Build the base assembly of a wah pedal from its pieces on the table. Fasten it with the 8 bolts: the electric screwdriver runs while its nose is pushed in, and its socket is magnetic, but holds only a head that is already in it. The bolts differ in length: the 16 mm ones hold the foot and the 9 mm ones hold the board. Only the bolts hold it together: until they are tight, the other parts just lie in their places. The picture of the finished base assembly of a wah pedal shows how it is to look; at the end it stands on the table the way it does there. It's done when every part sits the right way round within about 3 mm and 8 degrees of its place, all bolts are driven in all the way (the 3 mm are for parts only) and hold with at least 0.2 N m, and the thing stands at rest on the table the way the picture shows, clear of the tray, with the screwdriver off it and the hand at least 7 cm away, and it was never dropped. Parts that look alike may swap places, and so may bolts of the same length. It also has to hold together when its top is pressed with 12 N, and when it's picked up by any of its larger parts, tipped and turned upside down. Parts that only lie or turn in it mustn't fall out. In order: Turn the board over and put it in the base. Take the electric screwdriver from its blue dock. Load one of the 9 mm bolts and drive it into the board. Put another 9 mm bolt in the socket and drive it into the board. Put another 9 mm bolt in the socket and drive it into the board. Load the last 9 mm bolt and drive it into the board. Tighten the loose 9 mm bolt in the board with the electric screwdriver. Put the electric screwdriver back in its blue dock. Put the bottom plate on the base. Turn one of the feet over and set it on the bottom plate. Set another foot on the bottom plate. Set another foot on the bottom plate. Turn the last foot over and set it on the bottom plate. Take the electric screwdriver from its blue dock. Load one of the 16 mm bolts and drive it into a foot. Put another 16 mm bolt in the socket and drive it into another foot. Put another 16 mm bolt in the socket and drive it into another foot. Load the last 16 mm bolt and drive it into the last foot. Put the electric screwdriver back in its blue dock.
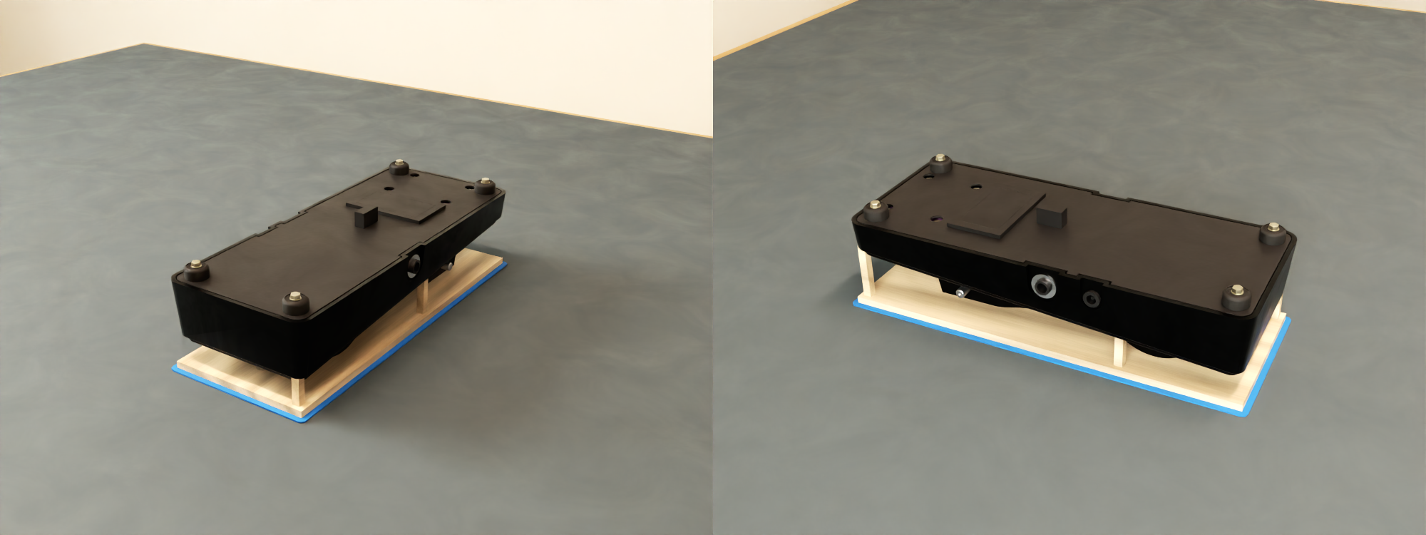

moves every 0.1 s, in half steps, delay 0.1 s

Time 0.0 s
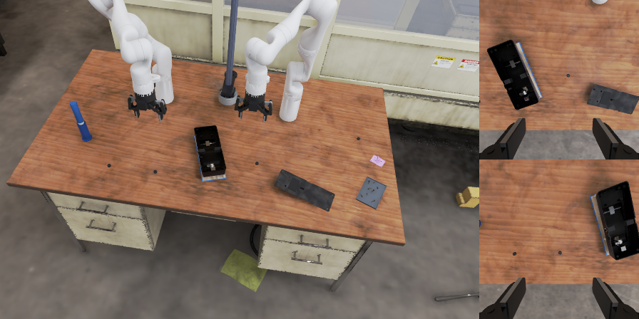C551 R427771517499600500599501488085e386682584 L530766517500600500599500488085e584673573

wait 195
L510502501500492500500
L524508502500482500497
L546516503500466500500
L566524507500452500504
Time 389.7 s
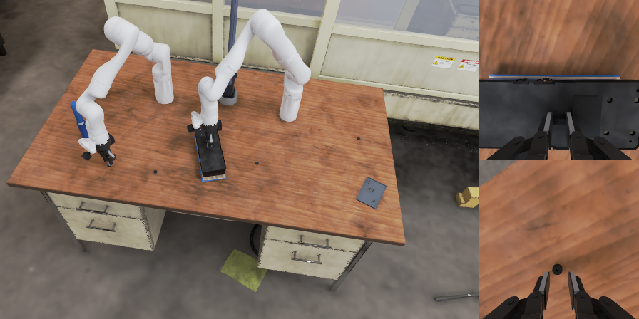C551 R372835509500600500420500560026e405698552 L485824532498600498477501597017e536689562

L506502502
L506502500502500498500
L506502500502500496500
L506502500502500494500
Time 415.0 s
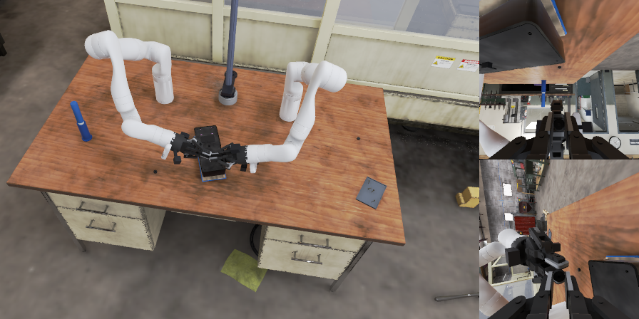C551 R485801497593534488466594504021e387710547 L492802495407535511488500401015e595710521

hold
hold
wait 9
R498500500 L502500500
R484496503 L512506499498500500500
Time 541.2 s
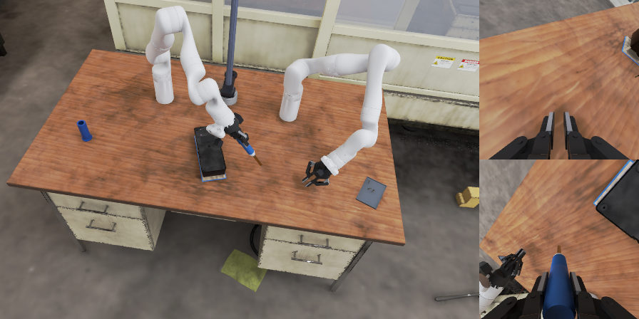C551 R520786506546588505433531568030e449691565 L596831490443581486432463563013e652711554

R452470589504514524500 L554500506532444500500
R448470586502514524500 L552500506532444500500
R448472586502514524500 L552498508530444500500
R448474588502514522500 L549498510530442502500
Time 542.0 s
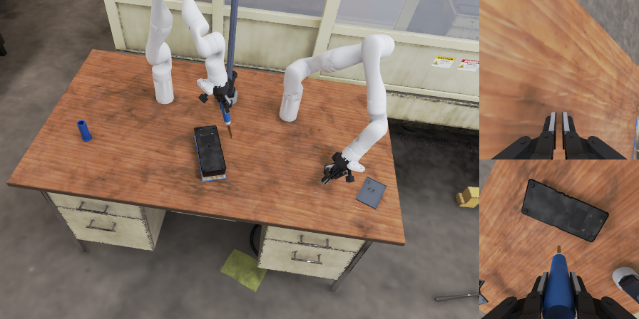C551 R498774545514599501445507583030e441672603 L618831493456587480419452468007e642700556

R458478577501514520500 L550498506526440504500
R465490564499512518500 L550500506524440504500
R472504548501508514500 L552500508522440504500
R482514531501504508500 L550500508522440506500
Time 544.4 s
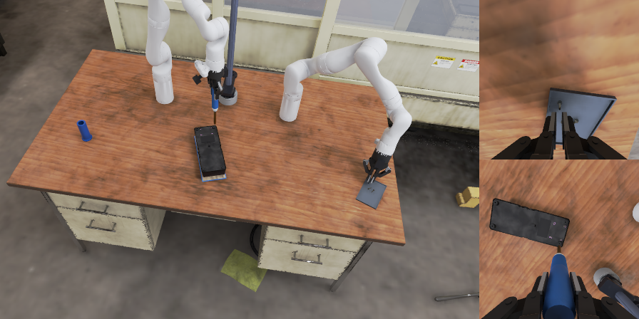C551 R489774561500600500452500588030e435670612 L670836501487594468593501463007e634701547

hold
hold
hold
hold
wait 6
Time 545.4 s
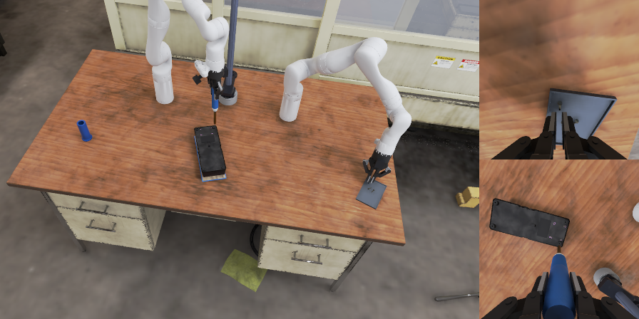C551 R489774561500600500452500588030e435670612 L670836501487594468593500463007e634701547

hold
hold
hold
hold
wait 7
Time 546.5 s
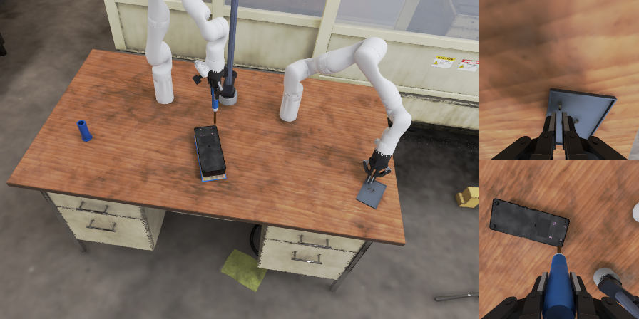C551 R489774561500600500452500588030e435670612 L670836501487594468593500463007e634701547

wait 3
R496500500498500502500
R490502499
R492502501
R496502500
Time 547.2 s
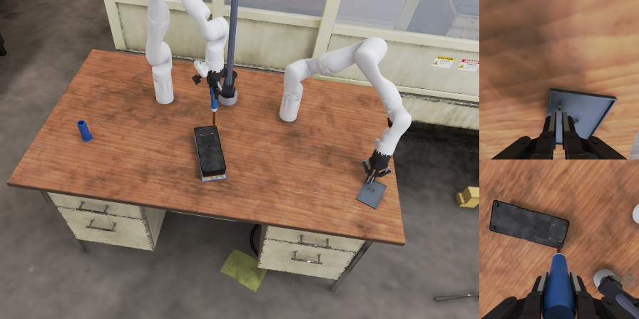C551 R488775561499600499452500588030e435670612 L670836501487594468593500463007e634701547

hold
R500502500
R500502500
R500504500
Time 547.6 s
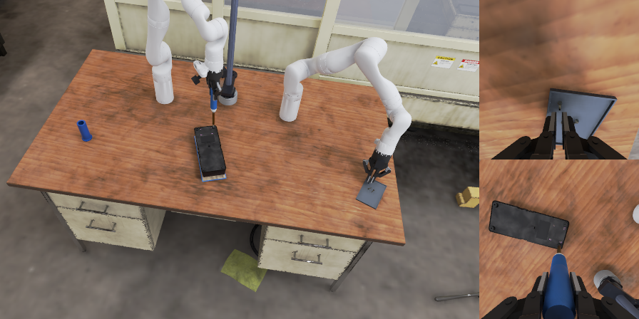C551 R488776561499600499452500588030e435669612 L670836501487594468593500463007e634701547

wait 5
R500502500
R498500500
hold
R498502500
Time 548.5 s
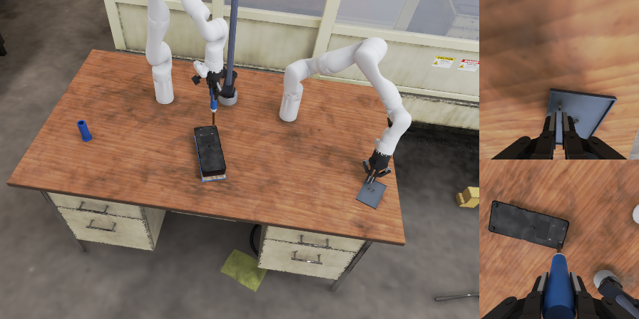C551 R488776561499600499452500588030e435669612 L670836501487594468593500463007e634701547

R502502500
R504500502
R504500504
R502500502
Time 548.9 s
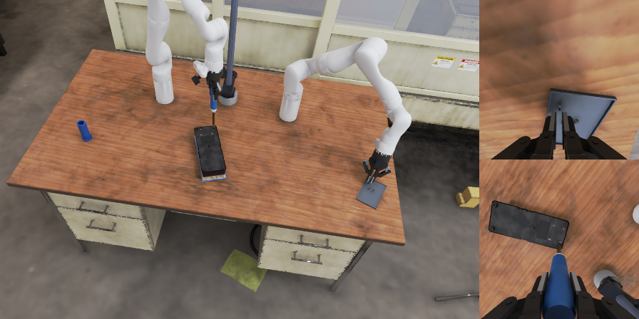C551 R488776561499600499452500588030e435670612 L670836501487594468593500463007e634701547

R500500500
R498500496
hold
hold
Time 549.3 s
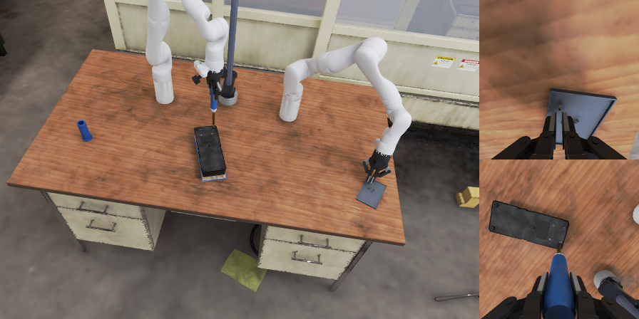C551 R488776561499600499452500588030e435670612 L670836501487594468593500463007e634701547

R500498502
hold
R498498504
hold
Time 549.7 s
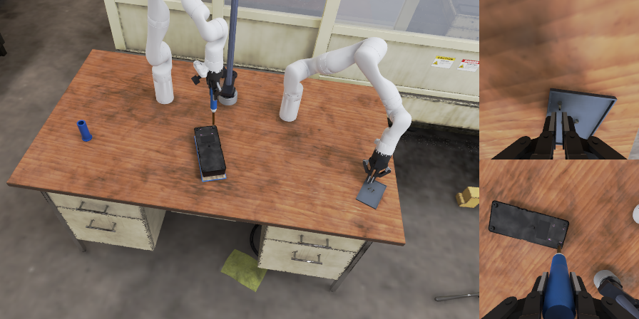C551 R488776561499600499452500588030e435669612 L670836501487594468593500463007e634701547

R500500500
R502500498
hold
hold
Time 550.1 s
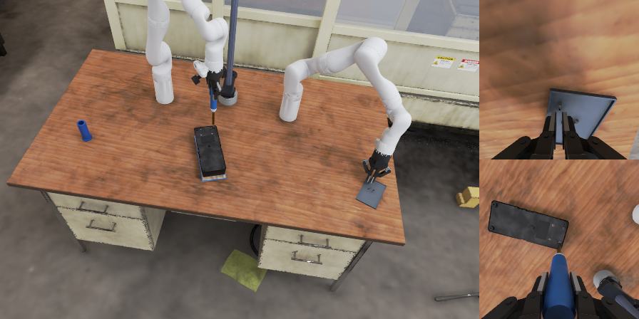C551 R488776561499600499452500588030e435669612 L670836501487594468593500463007e634701547

hold
hold
Re483500485
hold
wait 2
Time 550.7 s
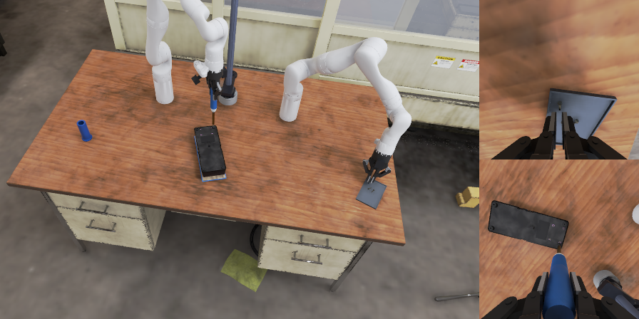C551 R488776561499600499452500588030e433669610 L670836501487594468593500463007e634701547

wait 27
R500496498
R500494500
R502492498
hold
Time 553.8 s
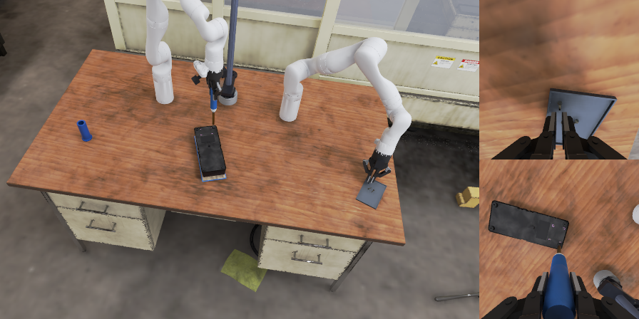C551 R488775561499600499452500588030e433669610 L670836501487594468593500463007e634701547

hold
R500500500
hold
hold
hold
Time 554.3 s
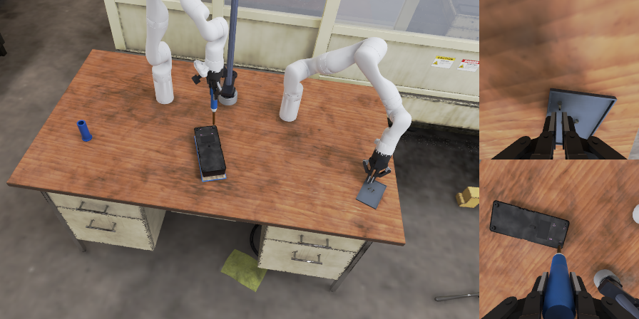C551 R488775561499600499452500588030e433669610 L670836501487594468593500463007e634701547

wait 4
R500500500
hold
R500502500
R500502500
R500502500
R500502500
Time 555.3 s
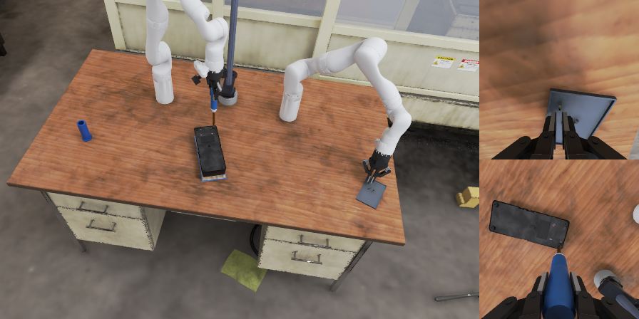C551 R488776561499600499452500588030e433670610 L670836501487594468593500463007e634701547

R502502500
R502502500
R502502500
R500502500
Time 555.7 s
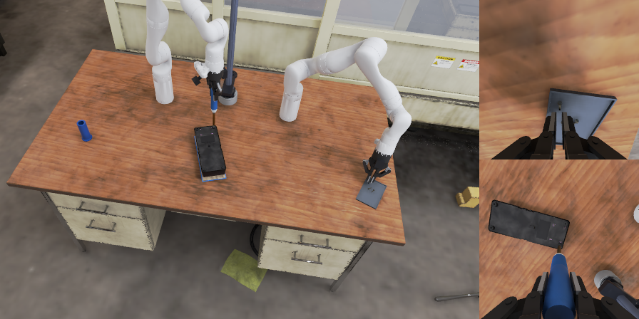C551 R488776561499600499452500588030e434670609 L670836501487594468593500463007e634701547

R500502502
R502502502
R502502502
R500502500
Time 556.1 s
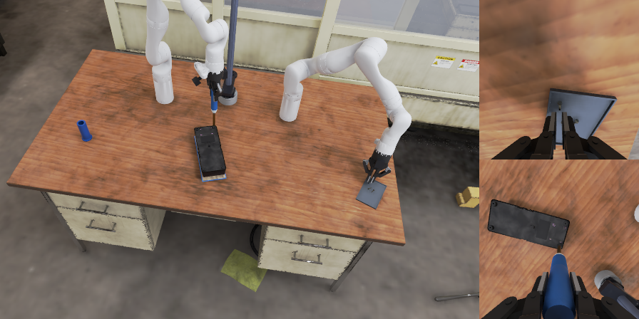C551 R489777561499600499452500588030e434670609 L670836501487594468593500463007e634701547

R498502498
R498502494
R498502496
R498502500
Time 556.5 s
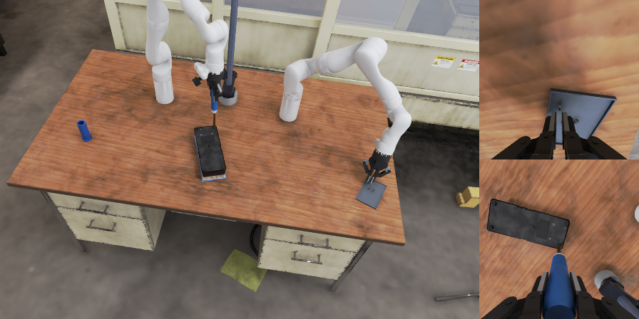C551 R489777560499600500452500588030e434670609 L670836501487594468593500463007e634701547

R498500504
R498500506
R498500504
R502496498
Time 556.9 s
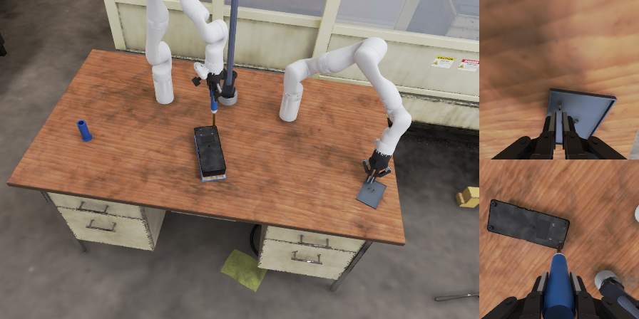C551 R488778561499600499452500588030e433670610 L670836501487594468593500463007e634701547

R504496496
R506498498
R502502500
R498502500
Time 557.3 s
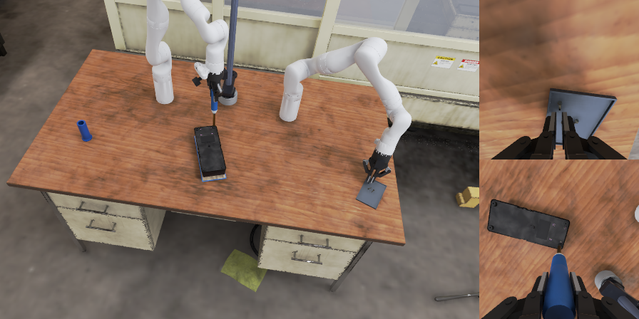C551 R489777561499600499452500588030e434670609 L670836501487594468593500463007e634701547

hold
hold
hold
hold
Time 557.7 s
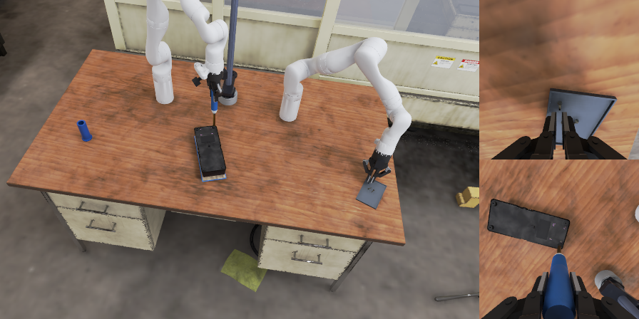C551 R488777561499600499452500588030e434670609 L670836501487594468593500463007e634701547

hold
Re492500493
hold
hold
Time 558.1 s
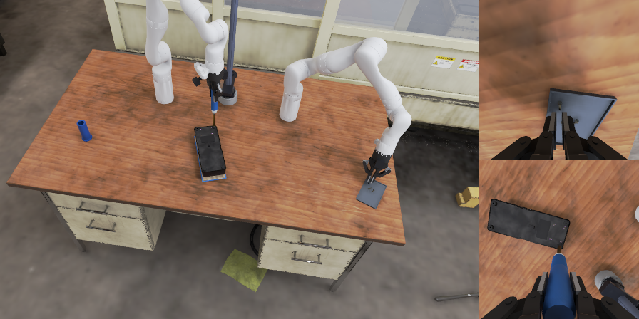C551 R488777561499600499452501588030e433670608 L670836501487594468593500463007e634701547

hold
hold
hold
hold
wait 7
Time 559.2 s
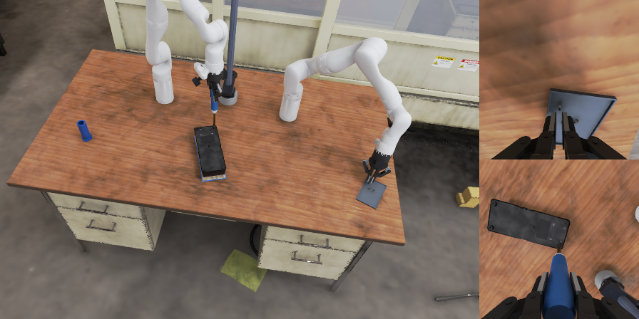C551 R488777561499600499452500588030e433670608 L670836501487594468593500463007e634701547

hold
hold
hold
hold
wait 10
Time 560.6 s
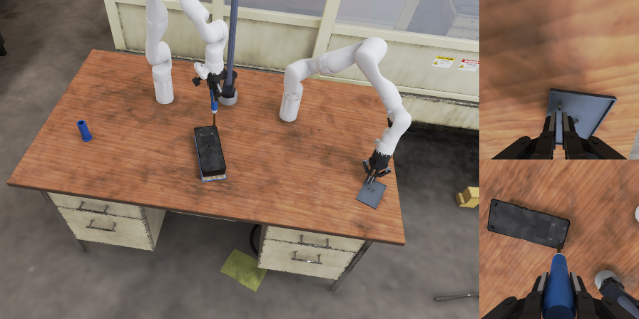C551 R488777561499600499452500588030e433670608 L670836501487594468593500463007e634701547

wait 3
R500500502
R498500502
hold
R496498504
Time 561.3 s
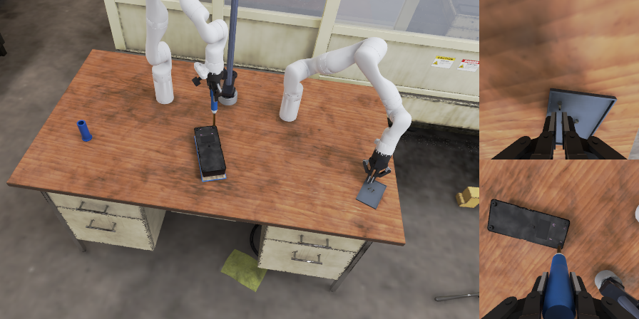C551 R488778561499600499452500588030e433670608 L670836501487594468593500463007e634701547

R498496502
R500498500
R504500498
R504502498
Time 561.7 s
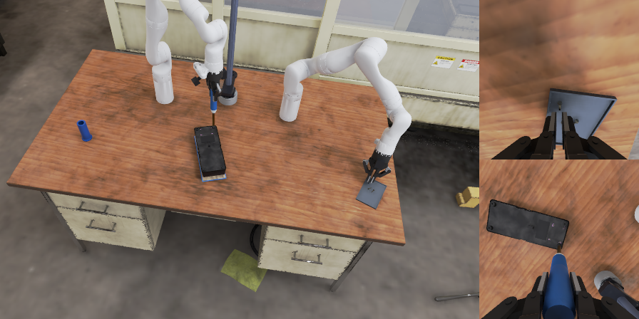C551 R488778561499600499452501588030e432670609 L670836501487594468593500463007e634701547

R504502500
R500502500
R498502500
R496500498
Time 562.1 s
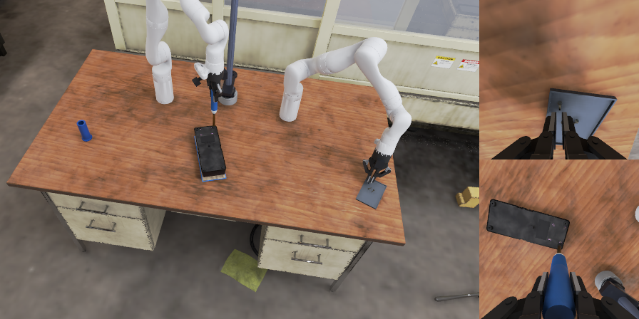C551 R488778561499600499452500588030e433670608 L670836501487594468593500463007e634701547

R496500498
R498500500
R500500502
R502500504
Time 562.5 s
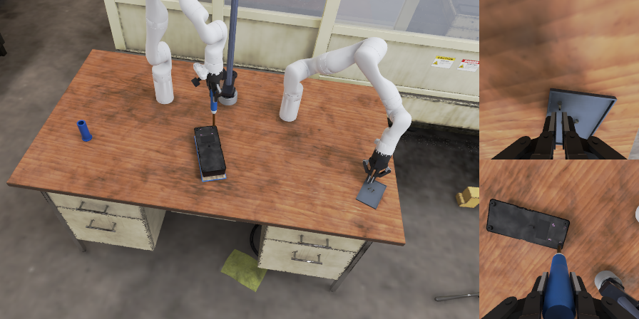C551 R488778561500600499452500588030e433670608 L670836501487594468593500463007e634701547

hold
hold
R500498498
hold
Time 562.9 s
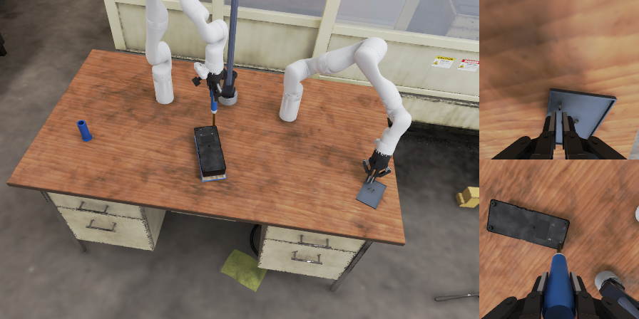C551 R488778561499600499452501588030e433670609 L670836501487594468593500463007e634701547

hold
hold
hold
hold
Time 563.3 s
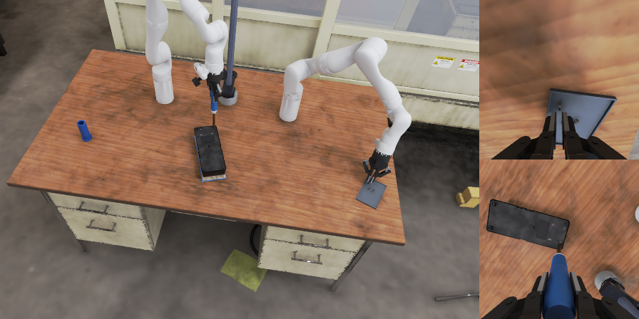C551 R488778561499600499452500588030e433670608 L670836501487594468593500463007e634701547

hold
hold
hold
hold
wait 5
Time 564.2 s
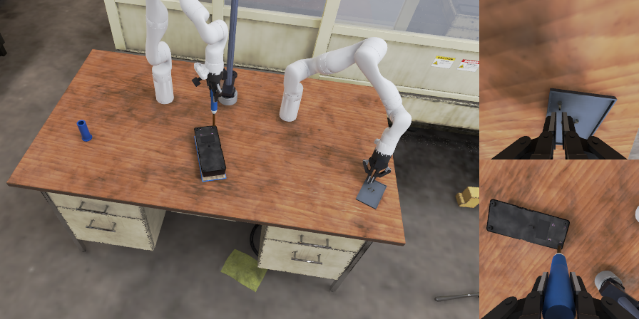C551 R488778561499600499452500588030e433670608 L670836501487594468593500463007e634701547

hold
hold
hold
hold
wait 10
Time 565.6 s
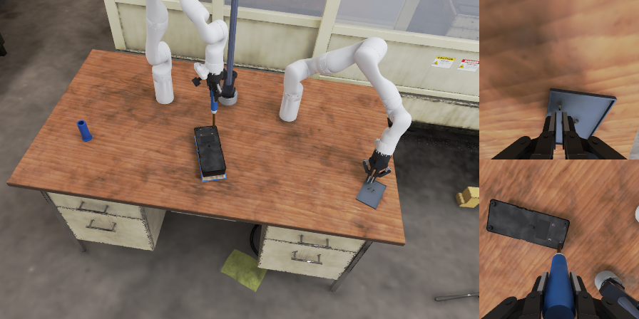C551 R488778561499600499452500588030e433670608 L670836501487594468593500463007e634701547

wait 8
R500500500
R500504500
R498508500
R498512500
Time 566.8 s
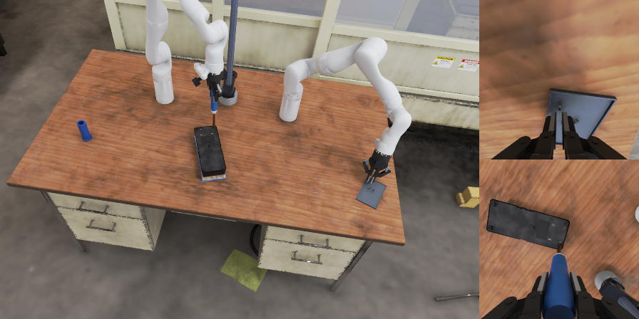C551 R488778561499600499452500588030e433670608 L670836501487594468593500463007e634701547

hold
hold
hold
R500508502
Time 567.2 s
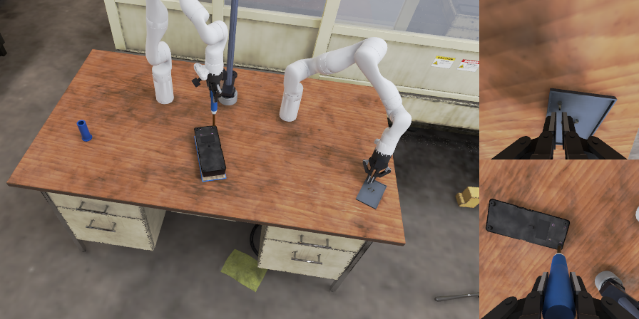C551 R488779561499600499452500588030e433670608 L670836501487594468593500463007e634701547

R500510502
hold
hold
hold
